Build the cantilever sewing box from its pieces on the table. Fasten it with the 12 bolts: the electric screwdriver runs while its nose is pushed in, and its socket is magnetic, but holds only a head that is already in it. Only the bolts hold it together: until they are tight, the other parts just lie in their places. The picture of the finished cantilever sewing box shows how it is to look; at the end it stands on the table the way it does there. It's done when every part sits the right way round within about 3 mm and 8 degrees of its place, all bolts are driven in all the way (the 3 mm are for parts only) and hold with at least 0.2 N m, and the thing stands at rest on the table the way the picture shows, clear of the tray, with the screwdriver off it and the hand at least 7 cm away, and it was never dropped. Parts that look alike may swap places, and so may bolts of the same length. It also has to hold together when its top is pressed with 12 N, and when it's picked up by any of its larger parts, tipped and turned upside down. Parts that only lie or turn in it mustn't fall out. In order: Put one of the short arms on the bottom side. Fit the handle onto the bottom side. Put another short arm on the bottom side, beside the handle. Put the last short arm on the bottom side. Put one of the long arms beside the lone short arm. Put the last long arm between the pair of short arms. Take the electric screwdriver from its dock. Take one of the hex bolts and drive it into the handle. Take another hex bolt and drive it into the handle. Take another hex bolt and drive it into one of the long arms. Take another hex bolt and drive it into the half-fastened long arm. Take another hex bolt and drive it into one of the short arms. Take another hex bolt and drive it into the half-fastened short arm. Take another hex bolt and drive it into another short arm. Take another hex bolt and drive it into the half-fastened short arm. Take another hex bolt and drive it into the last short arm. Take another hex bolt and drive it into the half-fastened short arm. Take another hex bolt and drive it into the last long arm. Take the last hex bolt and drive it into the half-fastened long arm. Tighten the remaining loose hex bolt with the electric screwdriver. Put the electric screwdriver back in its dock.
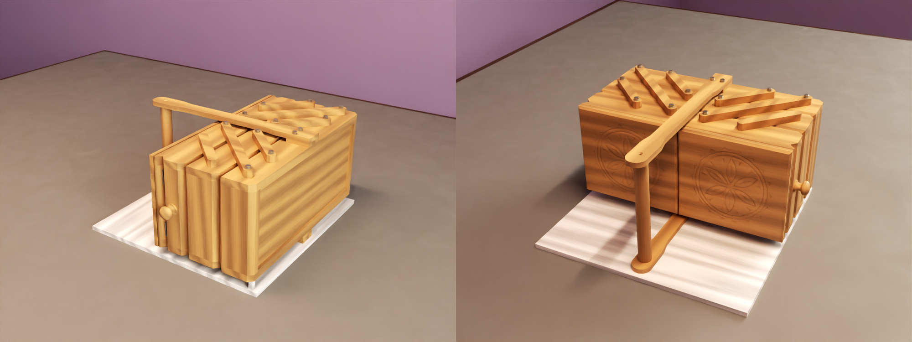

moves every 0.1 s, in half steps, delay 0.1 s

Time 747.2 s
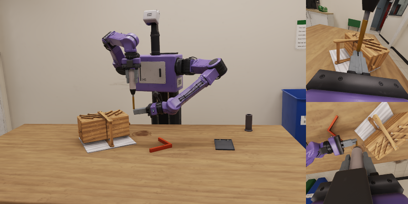C513 R469562631500600500401500515035e433504708 L468603632402515515515500599016e588547646

hold
L502500501500500500500
hold
R497492505 L510498499
R492484510 L522496498
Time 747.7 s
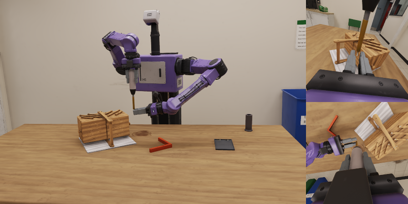C513 R469562631500600500401500515035e433504708 L468603632402515515515500599014e588547646

R473478529e467484523 L545498497489502499500
R452478551 L567502494477504496500
R429482575 L583510493458510493500
R413488592 L591518493440514490500
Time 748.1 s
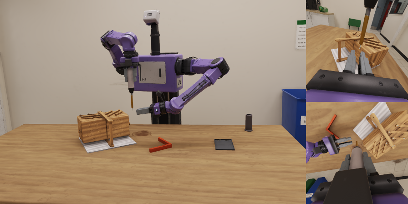C513 R464559636500600500401500515035e425500714 L476603631403517515516507598014e594545650

R404492600e403472593 L595526493427520487500
R400496603 L596530491421522486500
R401496605 L596532487419526485500
R401498605e413500605 L594534483419528485500
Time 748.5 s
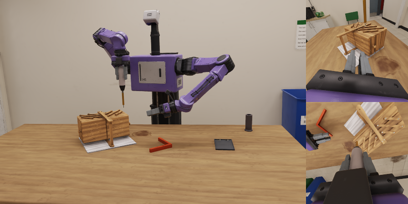C513 R449558651500600499401501515035e410496729 L491607630406530515527542587014e604542656

R409504599 L594534478420532484500
R418516587 L595534477420536484500
R440526563 L595534472423538483500
R463530539 L594532470425540484500
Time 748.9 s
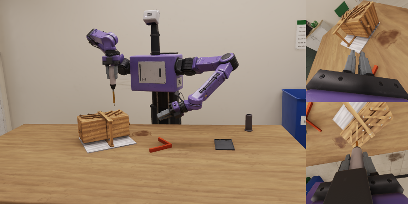C513 R436559665501600499401501515035e400497741 L504611627410542514542569560014e609541661

R483522518 L595532468425544482500
L596532466427546483500
L597532469429548484500
L598530471432550483500
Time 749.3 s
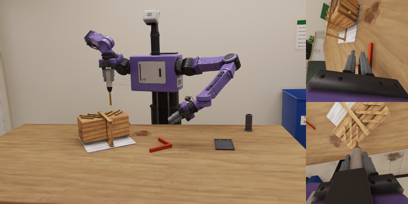C513 R431563670500600500401500515035e396499746 L519616622418555514557580517014e614543667

L599530477433554481500
L600530480434556482500
L602530485437560482500
L602530488439560482500
